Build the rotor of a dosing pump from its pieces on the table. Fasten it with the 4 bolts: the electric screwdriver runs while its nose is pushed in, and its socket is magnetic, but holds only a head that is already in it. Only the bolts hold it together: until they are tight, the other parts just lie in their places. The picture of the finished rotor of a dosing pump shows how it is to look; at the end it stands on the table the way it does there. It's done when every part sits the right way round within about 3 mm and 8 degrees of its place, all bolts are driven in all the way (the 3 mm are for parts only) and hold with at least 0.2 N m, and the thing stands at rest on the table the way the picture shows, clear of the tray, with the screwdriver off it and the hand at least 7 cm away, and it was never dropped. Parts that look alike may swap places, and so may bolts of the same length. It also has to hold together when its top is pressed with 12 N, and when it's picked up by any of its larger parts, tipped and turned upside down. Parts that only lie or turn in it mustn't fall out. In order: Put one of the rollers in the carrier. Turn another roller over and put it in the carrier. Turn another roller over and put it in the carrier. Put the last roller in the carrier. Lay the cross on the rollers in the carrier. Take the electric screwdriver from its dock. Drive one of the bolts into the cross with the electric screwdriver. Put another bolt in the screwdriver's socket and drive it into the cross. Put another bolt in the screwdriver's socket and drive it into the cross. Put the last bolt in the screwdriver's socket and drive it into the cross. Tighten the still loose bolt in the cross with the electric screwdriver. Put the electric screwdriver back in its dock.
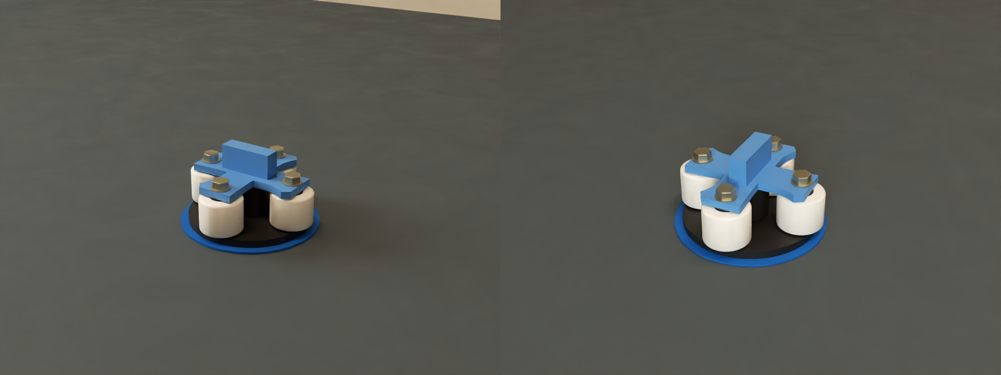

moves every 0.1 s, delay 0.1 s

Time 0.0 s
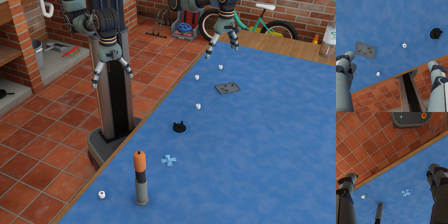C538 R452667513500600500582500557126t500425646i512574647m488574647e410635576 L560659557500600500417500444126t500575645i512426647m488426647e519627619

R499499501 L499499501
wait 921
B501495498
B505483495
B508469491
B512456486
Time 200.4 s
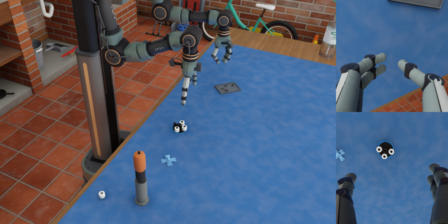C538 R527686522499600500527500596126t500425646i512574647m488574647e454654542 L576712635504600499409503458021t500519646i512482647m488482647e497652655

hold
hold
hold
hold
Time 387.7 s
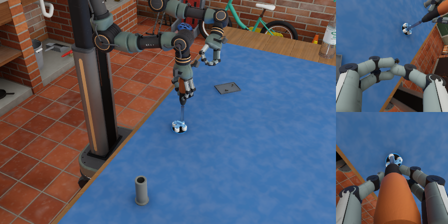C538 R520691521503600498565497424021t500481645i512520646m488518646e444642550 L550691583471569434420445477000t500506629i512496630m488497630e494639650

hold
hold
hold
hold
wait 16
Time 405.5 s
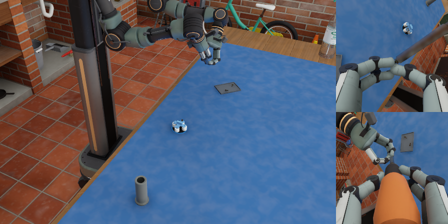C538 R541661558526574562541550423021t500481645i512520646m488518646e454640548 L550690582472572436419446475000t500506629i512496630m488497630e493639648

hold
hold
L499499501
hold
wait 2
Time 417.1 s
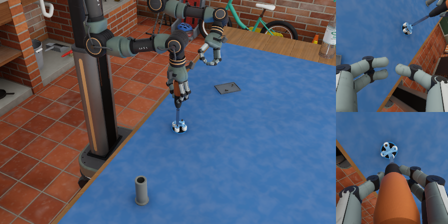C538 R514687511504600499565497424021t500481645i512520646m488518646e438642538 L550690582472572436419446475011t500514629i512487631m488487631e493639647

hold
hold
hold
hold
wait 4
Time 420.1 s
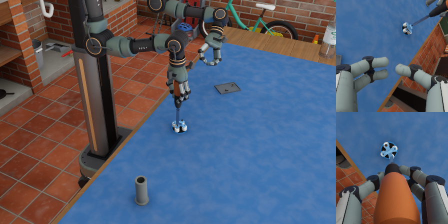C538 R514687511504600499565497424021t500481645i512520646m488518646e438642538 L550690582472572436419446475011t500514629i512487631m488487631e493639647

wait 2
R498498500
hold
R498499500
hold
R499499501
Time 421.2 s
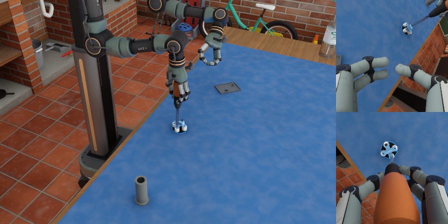C538 R514687511504600499565497424021t500481645i512520646m488518646e437642537 L550690582472572436419446475011t500514629i512487631m488487631e493639647

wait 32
R499498501
R499499501
R499500502
R499500502
R499500501
hold
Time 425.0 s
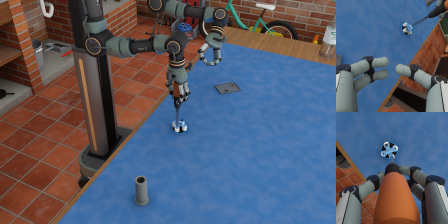C538 R514688511504600499565497424021t500481645i512520646m488518646e437642538 L550690582472572436419446475011t500514629i512487631m488487631e493639647

R499500501
Rm500483493
R499500501
hold
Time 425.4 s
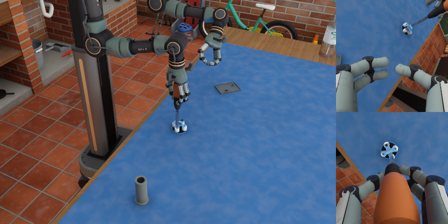C538 R514689511504600499565497424021t500481645i512520646m488518646e437642538 L550690582472572436419446475011t500514629i512487631m488487631e493639647

R499500500
hold
R500500500
R500500501
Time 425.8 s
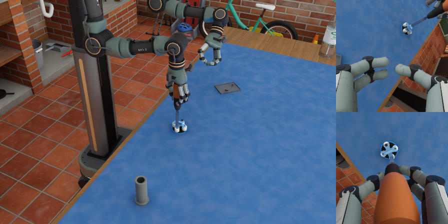C538 R514690511504600499565497424021t500481645i512520646m488518646e437642538 L550690582472572436419446475011t500514629i512487631m488487631e493639647

hold
R499500501
hold
R499498501
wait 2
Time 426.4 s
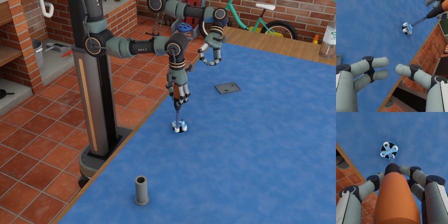C538 R514690511504600499565497424021t500481645i512520646m488518646e437642538 L550690582472572436419446475011t500514629i512487631m488487631e493639647

hold
hold
hold
hold
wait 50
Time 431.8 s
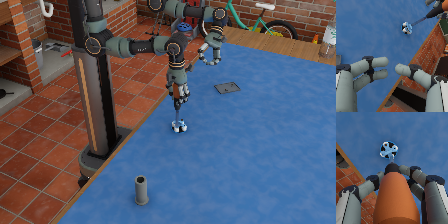C538 R514690511504600499565497424021t500481645i512520646m488518646e437642538 L550690582472572436419446475011t500514629i512487631m488487631e493639647

Ri500479491
hold
hold
hold
hold
Rm500483494
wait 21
R499501500
R499503500
R499504501
R499505501
hold
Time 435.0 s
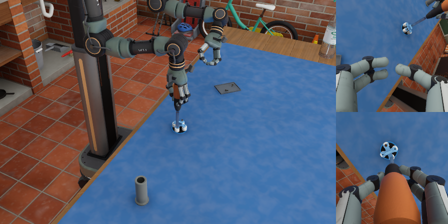C538 R514690511504600499565496424021t500481645i512520646m488518646e437642538 L549689582472572436419446475011t500514629i512487631m488487631e493639647

hold
R498503500
hold
R498504500
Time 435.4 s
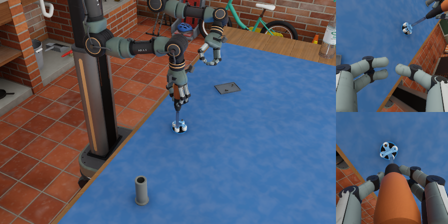C538 R514691511504600499565496424021t500481645i512520646m488518646e437642538 L550690582472572436419446475011t500514629i512487631m488487631e493639647

hold
hold
hold
hold
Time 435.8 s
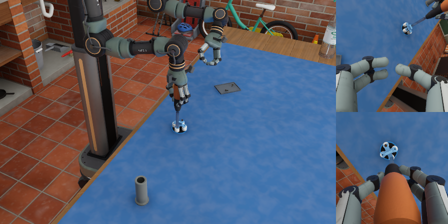C538 R514691511504600499565496424021t500481645i512520646m488518646e437642538 L550689582472572436419446475011t500514629i512487631m488487631e493639647

R498504501
hold
hold
hold
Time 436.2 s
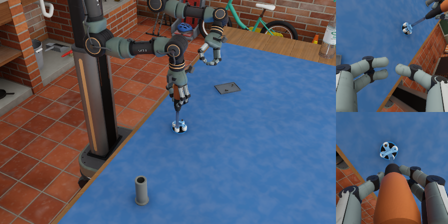C538 R514691511504600499565496424021t500481645i512520646m488518646e437642538 L550689582472572436419446475011t500514629i512487631m488487631e493639647

hold
R498504500
hold
hold
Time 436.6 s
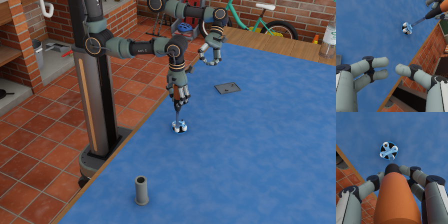C538 R514692511504600499565496424021t500481645i512520646m488518646e437642538 L550689582472572436419446475011t500514629i512487631m488487631e493639647

hold
R498504500
hold
hold
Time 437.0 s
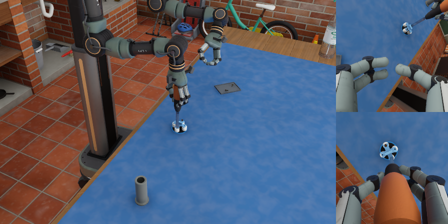C538 R514692511504600499565496424021t500481645i512520646m488518646e437642538 L550689582472572436419446475011t500514629i512487631m488487631e493639647

hold
hold
R498504501
hold
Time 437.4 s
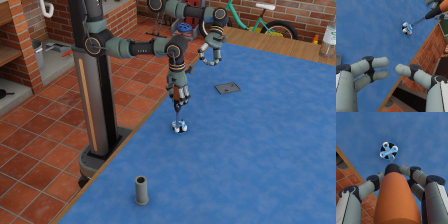C538 R514692511504600499565497424021t500481645i512520646m488518646e437642538 L550689582472572436419446475011t500514629i512487631m488487631e493639647

hold
hold
R498502500i500480492
R498499500
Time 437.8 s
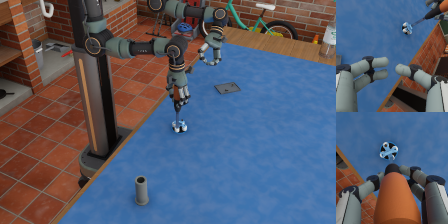C538 R514692511504600499565496424021t500481645i512520646m488518646e437642538 L550689582472572436419446475011t500514629i512487631m488487631e493639647

R499496501i500479492
hold
hold
hold
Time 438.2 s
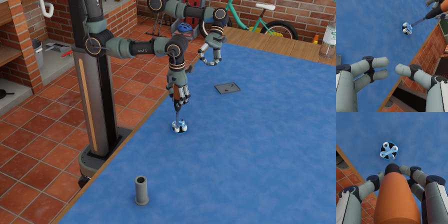C538 R514691511504600499565497424021t500481645i512520646m488518646e437642538 L550690582472572436419446475011t500514629i512487631m488487631e493639647

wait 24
Rm500483493
hold
hold
hold
hold
hold
hold
hold
hold
hold
hold
hold
hold
hold
hold
hold
hold
hold
hold
hold
hold
hold
hold
hold
Rt500523490
R497500496504500499500
R495500490509500497500
R493501484513500495500
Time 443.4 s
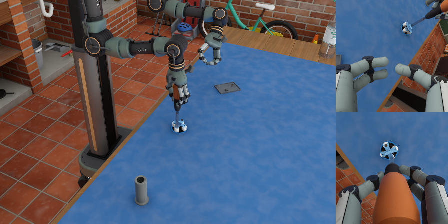C538 R514691510504600501565498424021t500481645i512520646m488518646e437642536 L550689582472572436419446475011t500514629i512487631m488487631e493639647

R492502481515500494500
R492502481516500494500
R492503480516500495500
R492505480515500495500m500484494
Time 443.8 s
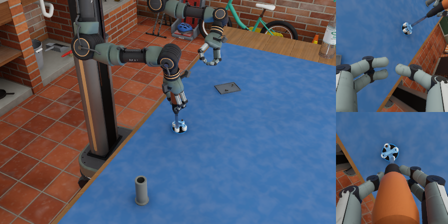C538 R512692504512597521565508425021t500481645i512520646m488518646e430637519 L550689582472572436419446475011t500514629i512487631m488487631e493639647

R492505481513500495500
R493502487509500496500
R496498494
R499492499
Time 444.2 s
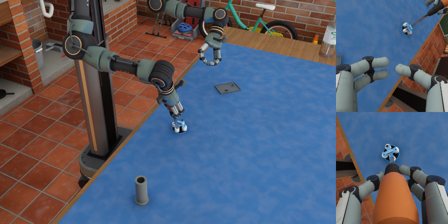C538 R509694497518591538566518427021t500481645i512520646m488518646e427632509 L550690582472572436419446475011t500514629i512487631m488487631e493639647

R499488501
R499484500501500500500
R498482497504500499500
R503476502506500498500
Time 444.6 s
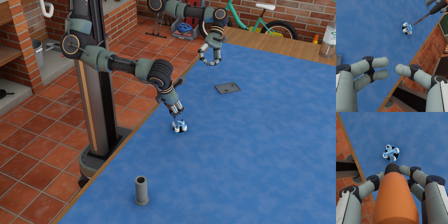C538 R509690497518590539566518427021t500481645i512520646m488518646e425630507 L550689582472572436419446475011t500514629i512487631m488487631e493639647

R509469512508500497500
R516468526508500497500
R520472537506500498500
R522475544505500498500
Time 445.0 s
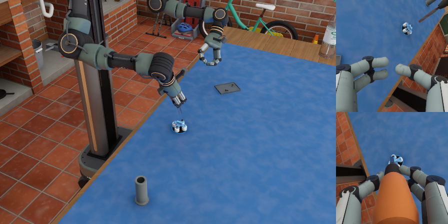C538 R512679501521585548567523429021t500481645i512520646m488518646e426628504 L549689581472572436419446475011t500514629i512487631m488487631e493639647

R522476544505500498500
R523476544505500498500
R522477544505500498500
R522477545505500498500
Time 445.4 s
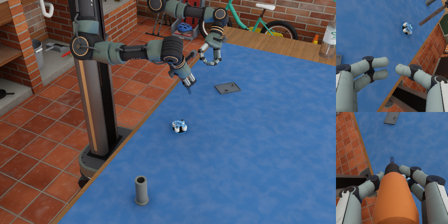C538 R522670519523581554567527431021t500481645i512520646m488518646e434634513 L550690582472572436419446475011t500514629i512487631m488487631e493639647

R521476543504500498500
R522476544504500498500
R523477544505500499500
R521479540505500499500
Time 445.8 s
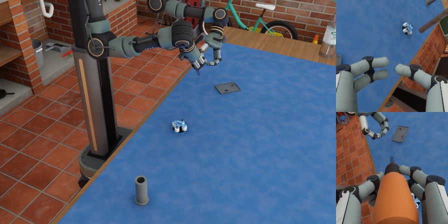C538 R532660537526576559568529433021t500481645i512520646m488518646e444639527 L550690582472572436419446475011t500514629i512487631m488487631e493639647

R518482533504500499500
R510488521502500499500
hold
R499497501
